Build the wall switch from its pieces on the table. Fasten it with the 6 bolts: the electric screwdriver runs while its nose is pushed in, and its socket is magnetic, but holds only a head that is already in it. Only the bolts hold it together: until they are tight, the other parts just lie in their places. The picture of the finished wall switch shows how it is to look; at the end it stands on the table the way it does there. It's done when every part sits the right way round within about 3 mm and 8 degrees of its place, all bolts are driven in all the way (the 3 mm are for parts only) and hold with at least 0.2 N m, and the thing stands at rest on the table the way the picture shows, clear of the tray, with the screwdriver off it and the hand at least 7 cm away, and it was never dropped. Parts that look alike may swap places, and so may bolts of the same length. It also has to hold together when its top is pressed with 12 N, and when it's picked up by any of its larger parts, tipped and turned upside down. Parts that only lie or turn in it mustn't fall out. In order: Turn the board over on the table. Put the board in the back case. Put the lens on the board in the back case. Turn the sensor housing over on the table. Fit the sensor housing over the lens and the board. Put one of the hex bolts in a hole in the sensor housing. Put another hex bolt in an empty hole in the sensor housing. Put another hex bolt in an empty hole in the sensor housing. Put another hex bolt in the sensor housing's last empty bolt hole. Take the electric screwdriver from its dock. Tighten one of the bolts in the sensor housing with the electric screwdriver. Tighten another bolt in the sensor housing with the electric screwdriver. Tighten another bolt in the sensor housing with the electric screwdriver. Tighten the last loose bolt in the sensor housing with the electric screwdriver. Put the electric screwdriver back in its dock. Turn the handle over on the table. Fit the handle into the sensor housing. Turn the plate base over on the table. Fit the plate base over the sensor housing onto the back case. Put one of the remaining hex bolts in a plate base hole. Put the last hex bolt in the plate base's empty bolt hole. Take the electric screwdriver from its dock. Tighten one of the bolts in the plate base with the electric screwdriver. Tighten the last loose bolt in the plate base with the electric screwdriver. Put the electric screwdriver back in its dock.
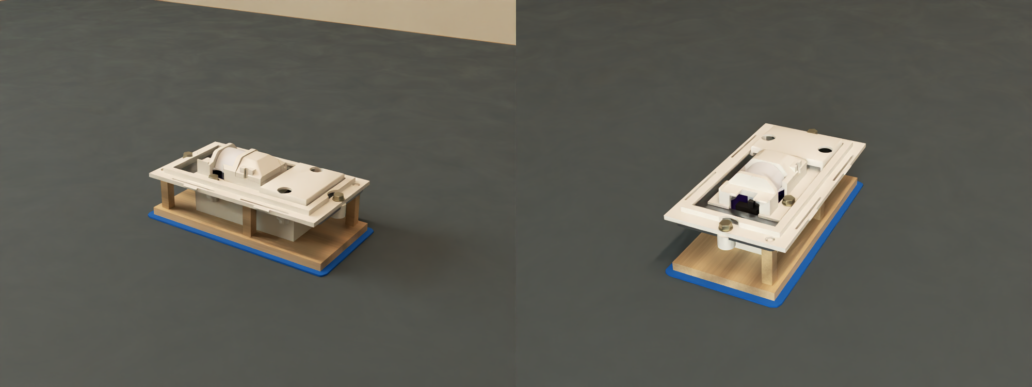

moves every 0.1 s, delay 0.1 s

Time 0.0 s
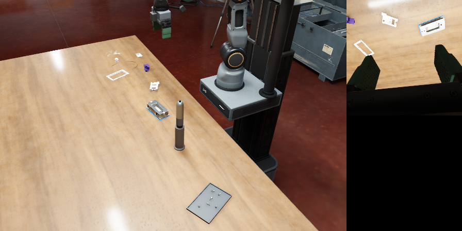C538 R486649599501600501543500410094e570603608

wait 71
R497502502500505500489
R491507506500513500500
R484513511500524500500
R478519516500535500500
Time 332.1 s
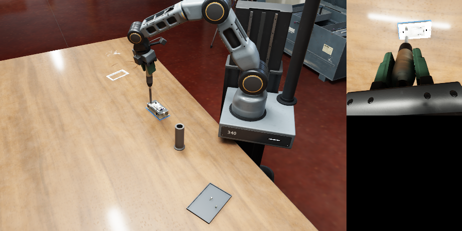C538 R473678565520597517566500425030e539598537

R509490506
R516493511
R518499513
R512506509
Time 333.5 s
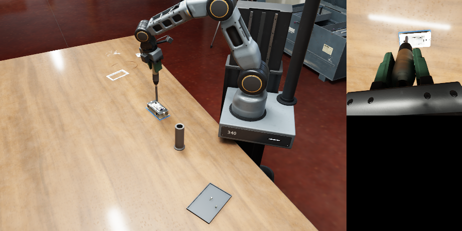C538 R480679570520597517566500425030e543595538

R499505500
R500506500
hold
R501503500
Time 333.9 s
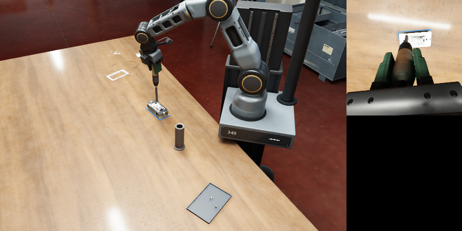C538 R479681570519597517567500425030e542596538

hold
R501504501
hold
R501504501
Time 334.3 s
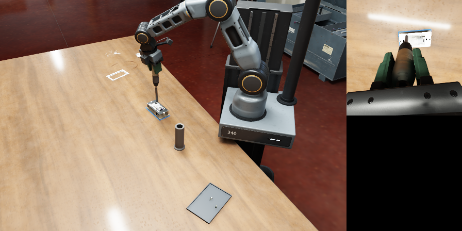C538 R479681570519597516567500425030e542596538

hold
R501504500
hold
R500504500
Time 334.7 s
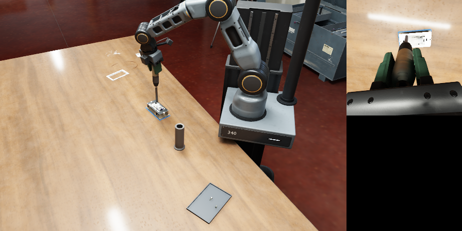C538 R479681570519597517567500425030e542596538

R500504501
R501505501
hold
hold
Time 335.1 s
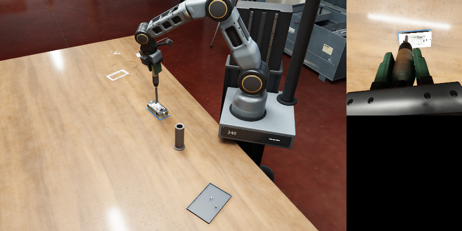C538 R479681570519597516567500425030e542596538

hold
hold
hold
R501505500
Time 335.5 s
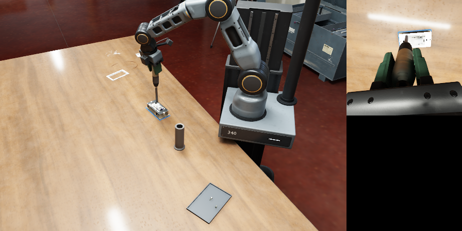C538 R479681570519597516567500425030e542596538

hold
hold
R500504501
hold
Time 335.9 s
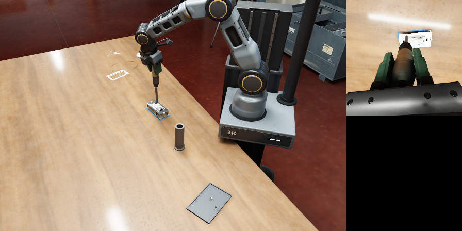C538 R479682570519597517567500425030e542596538

R501505501
hold
hold
hold
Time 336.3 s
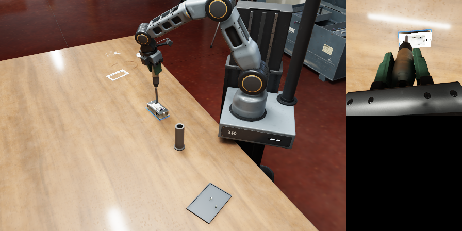C538 R479682570519597516567500425030e542596538

hold
hold
hold
R501505500
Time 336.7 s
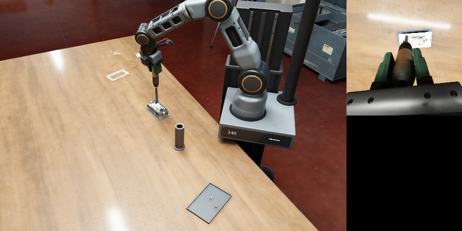C538 R479682570519597516567500425030e542596538

hold
hold
hold
hold
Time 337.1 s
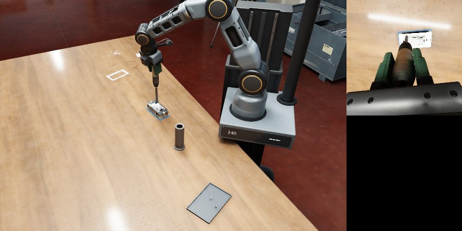C538 R479682570519597517567500425030e542596538

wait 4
R500504501
R500500501501499500500
R501496501501497500500
R501495501
R500494501
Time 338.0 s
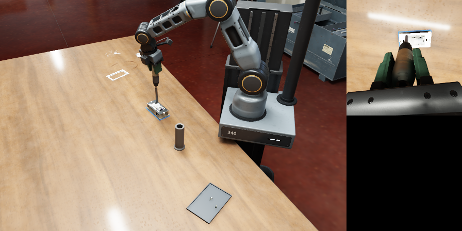C538 R480681570518597517569500427030e543596538

R500491501
R500491500
hold
hold
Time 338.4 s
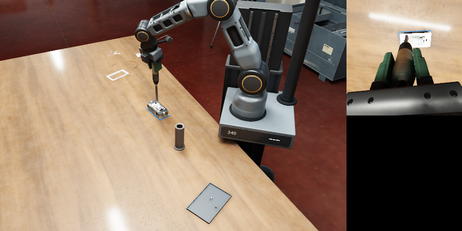C538 R479678570519597518569500427030e544595538

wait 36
R500498500
R501490500
R501479499
R500470490500501500500
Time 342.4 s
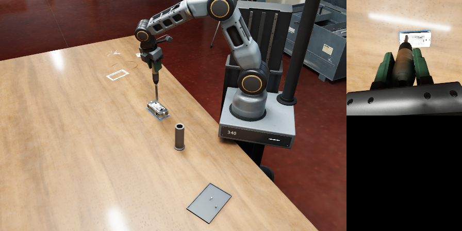C538 R480676570519597518569500427030e545594537

R500467477500502500500
R500471462500504501500
R501479451499505502500
R504483446499506502500
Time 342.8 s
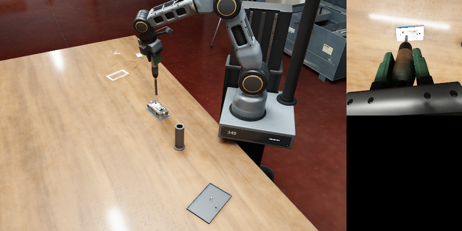C538 R480665561519597518566501425030e549592534

R507484447499506501500
R512485448499507500500
R515485448499507500500
R519486449499506500500
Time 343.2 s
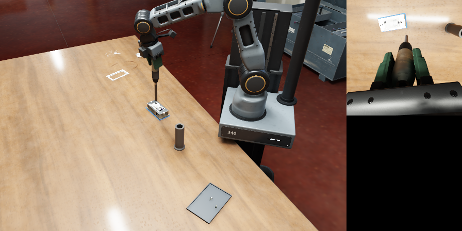C538 R482658539518597515559502419030e556589527

R523486450499506500500
R526486451499506500500
R529486452499506499500
R532487454499506499500
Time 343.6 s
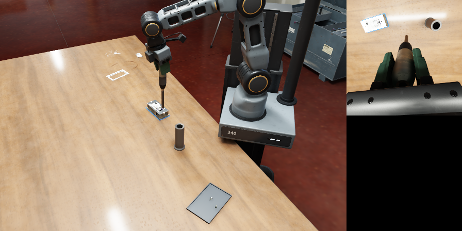C538 R493651515519597513551502414030e567586523

R534489458499506498500
R528501469500505498500
R519518481500503499500
R509529491
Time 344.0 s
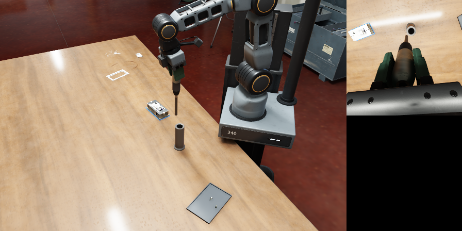C538 R504649501521597512545501411030e572586524

R503531497
R500531499
R501530499
R502529500
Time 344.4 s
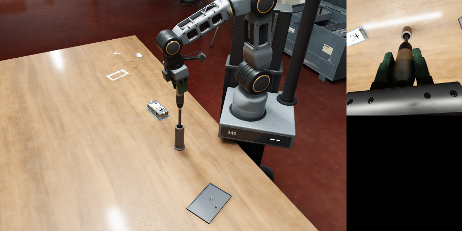C538 R507662498521597511544501410030e570586523

R501528500
R500528501
R500527501
R501523500
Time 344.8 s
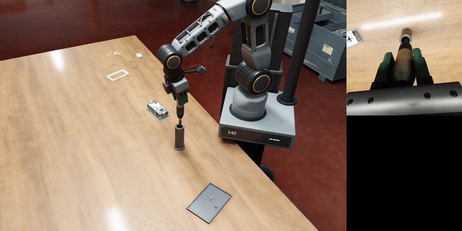C538 R507674498521597511544501410030e566587521

R500518500
R500511500
R500504500
hold
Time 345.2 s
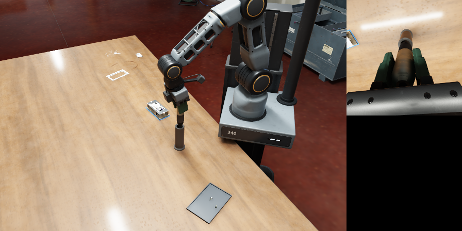C538 R507683498522597511544500410030e562588519

hold
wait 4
R499502501500501500500
R498504501
R499505500
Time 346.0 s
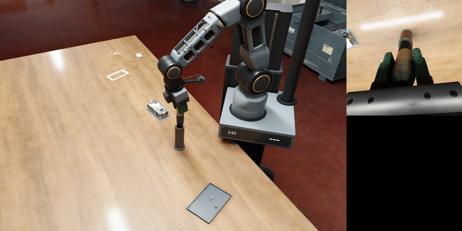C538 R507684498521597511543500410030e562588519

R500505500
R500505500
R500504500
R500503500
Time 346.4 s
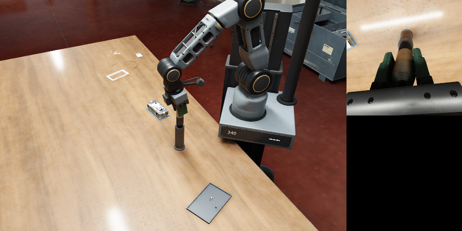C538 R507686498522597511543500410030e560588518

R500503500
R500503500
R500498500
hold
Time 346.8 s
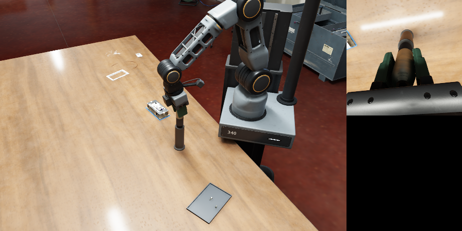C538 R507687499521597511543501410030e559588518

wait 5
R500500500500500500526
hold
hold
hold
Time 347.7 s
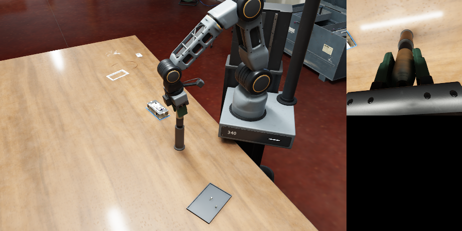C538 R507687499522597511543500410032e559588518

hold
hold
hold
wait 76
R500495500
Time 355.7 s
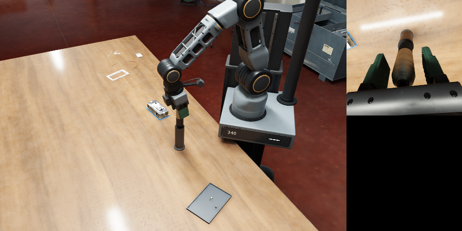C538 R507687499522597511543500410056e559588518

R500487500
R500477499
R500468499
R500464500
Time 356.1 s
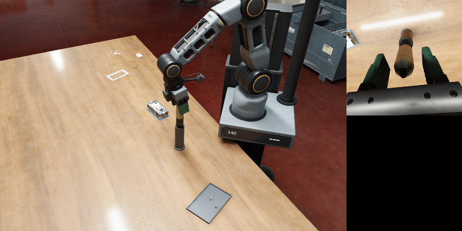C538 R507678498521597511543500410056e564587520

R500466500
R500473500
R499480500
R500489501
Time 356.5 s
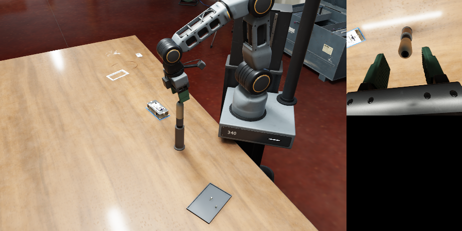C538 R507667498521597511543501410056e569586522

R500495501
hold
hold
hold
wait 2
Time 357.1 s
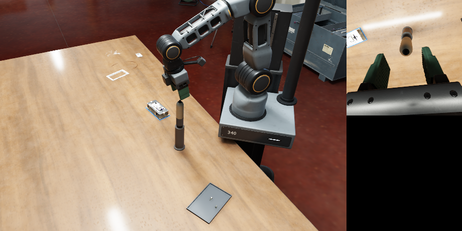C538 R507665499521597511543501410056e570586522

R500500499 B500500505
R502500496500499500500 B500500516
R505500491500496500500 B500500532
R509500486500494500500 B500500546
R510500484500494500500 B500500558
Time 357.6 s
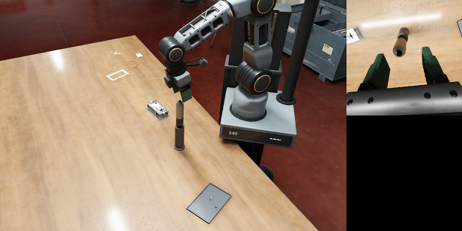C538 R510665494521597512549500413056e571586522

R511500486500495500500 B500500567
R510500489500495500500 B500500572
R508500492500496500500 B500500574
R505500495 B500500575
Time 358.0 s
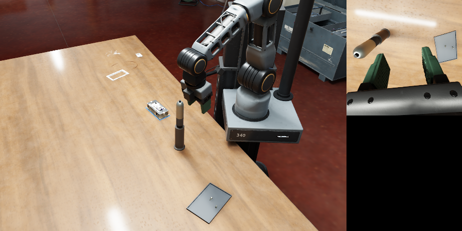C538 R527665474516597518573501432056e577586519

R502500498500499500500 B500500571
R499500501500500500500 B500500564
R495500503500502500500 B500500554
R490500506500504500500 B500500540
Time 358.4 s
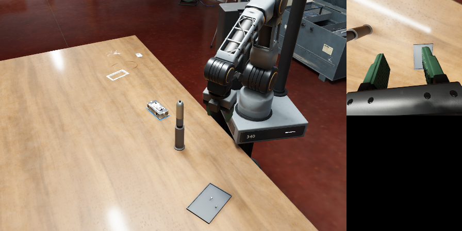C538 R541665464512597521585501447056e581586518

R486500507500505500500 B500500527
R484500508500506500500 B500500512
R483500509500506500500 B495500502
R485500508500505500500 B485500498
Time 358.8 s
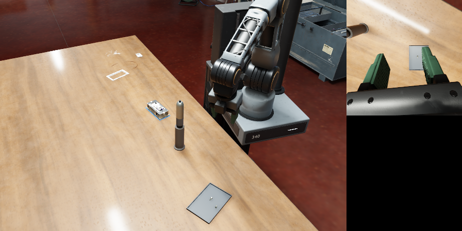C538 R543665463512597521586501449056e582586518

R490499507500504500500 B472500498
R495499505 B461500499
B451500499
B443500499
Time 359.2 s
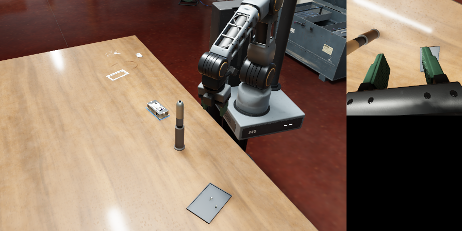C538 R535665476513597521582501443056e578586528

B438500499
B434500499
B432500499
B434500499
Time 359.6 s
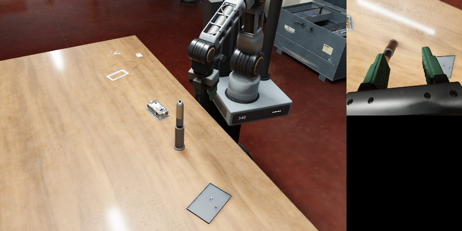C538 R528665501513597521582501443056e571586552

B438500500
B443500500
B451500500
B461500500
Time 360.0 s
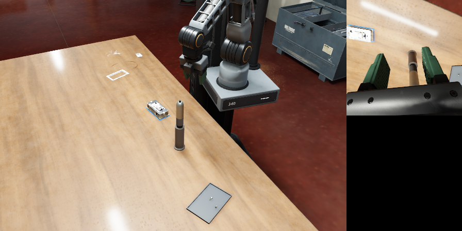C538 R521665526513597521582501443056e564586578

B472500500
B485500500
B495500498
R499501500500501500500 B500500492
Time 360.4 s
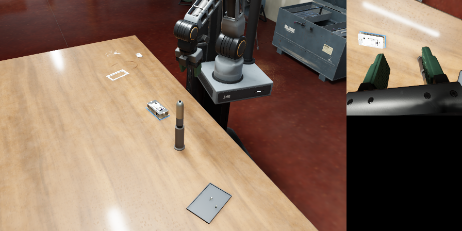C538 R518665539513597520582501443056e561586590

R496500502500502500500 B500500482
R491500506500503500500 B500500470
R488500508500504500500 B500500460
R489500508500505500500 B501500452
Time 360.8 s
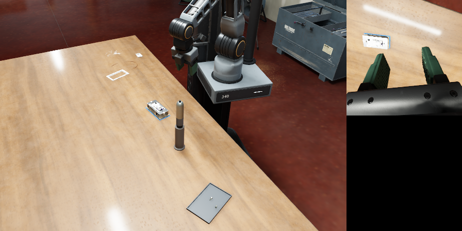C538 R511665544515597519577501436056e558586591

R490500508500504500500 B500500444
R491500508500504500500 B500500436
R492500508500504500500 B500500431
R494500508500503500500 B500500426
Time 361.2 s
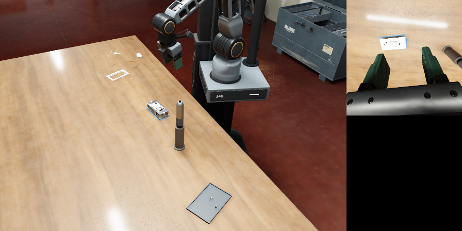C538 R498665555519597516562501422056e554586592

R495500507500503500500 B500500421
R496500506 B500500419
R497500504500502501500 B500500418
R498500503 B500500417
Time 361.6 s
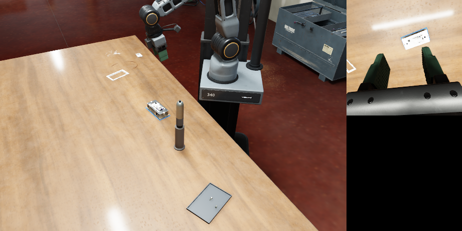C538 R485665575522597510539500408056e549586595

B500500419
B500500421
R501500498500499500500 B500500425
R501500496 B500500430
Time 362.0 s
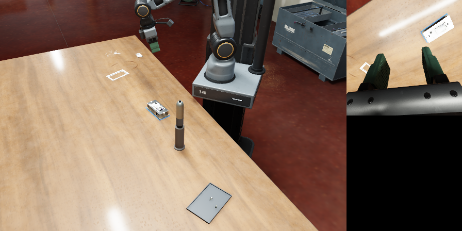C538 R478665596523597504515501401056e545586599

R501500493500498500500 B500500438
R501500492500497500500 B500500445
R501500490500496500500 B500500454
R501499488500496500500 B500500463
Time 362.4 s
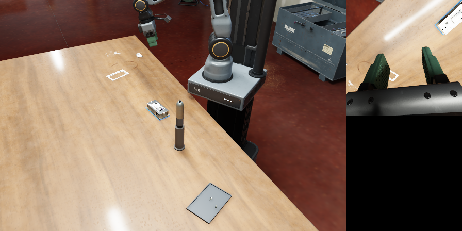C538 R476665610524597500499501400056e543586602

R500500487500496500500 B500500473
R500500487500496500500 B500500483
R501500487500496500500 B500500493
R501500486500496500500
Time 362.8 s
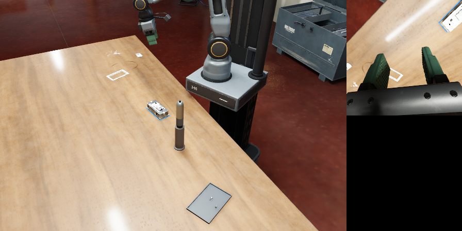C538 R476665612524597500496501400056e542586603

R501500489500496500500
R500500493
hold
hold
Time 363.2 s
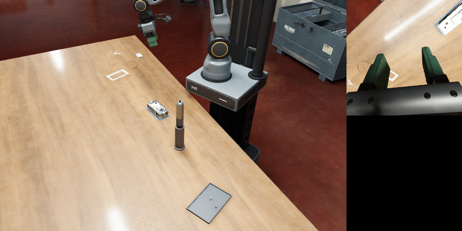C538 R476665608524597501501501400056e543586602

R500500500
hold
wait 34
R498500501500500500505
R491502507499499501500
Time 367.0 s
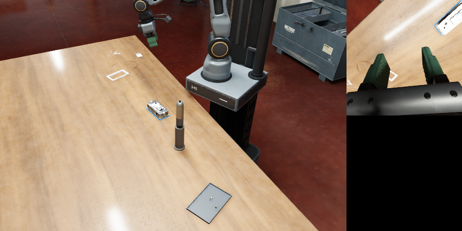C538 R476665608524597501501501400056e543586603

R481505515498497502500
R470510525498496502500
R463513534498495503500
R461516540497494504500
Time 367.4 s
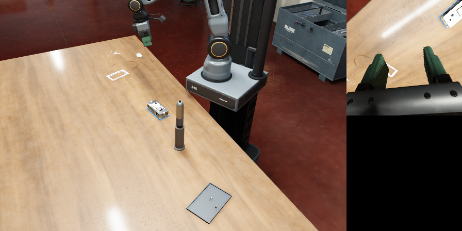C538 R464668617521598499507498400061e532589605

R464516541497493504500
R467517543498494504500
R470518545499494504500
R474521548499494504500
